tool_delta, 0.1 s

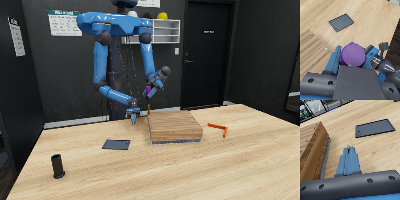R -114 492 1091, 8 30 -95, -99 10 -5, 2. L -22 321 1145, -58 63 -52, -66 1 75, 41. Base. Camera 1317, 0 30 95, 100 1 0

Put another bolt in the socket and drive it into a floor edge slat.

R496486501507503488502 L497501502499499499490 B500500500
